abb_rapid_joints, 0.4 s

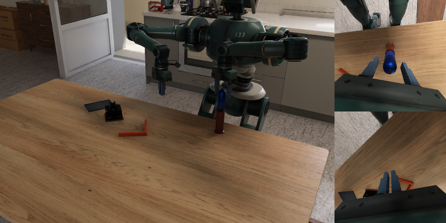R joints 91 66 -99 133 -94 84 -91, 316 -233 910, 0 0 -100, 36 93 0, 8. L joints 106 28 -101 134 -82 78 -92, 263 69 957, 1 0 -100, 27 96 0, 60. Torso joints 371. Base. Camera 1525 641 1551, -73 -51 -45, -57 82 0
T_ROB_R: MoveAbsJ [91.3,65.9,-98.8,133.5,-94.0,84.2,-91.3], vmax, fine, tool0;
T_ROB_R: g_MoveTo 7.6;
T_ROB_L: MoveAbsJ [105.8,28.4,-100.5,134.1,-81.5,78.4,-92.4], vmax, fine, tool0;
T_ROB_L: g_MoveTo 60.4;
Set_torso [371.2];
Set_base [0.0,0.0,0.0];

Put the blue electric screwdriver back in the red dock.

T_ROB_R: MoveAbsJ [91.4,65.9,-98.8,133.5,-93.9,84.2,-91.3], vmax, fine, tool0;
T_ROB_R: g_MoveTo 8.8;
T_ROB_L: MoveAbsJ [112.0,29.5,-93.7,132.5,-70.6,82.6,-94.7], vmax, fine, tool0;
Set_torso [369.1];
Set_base [0.1,0.2,0.0];
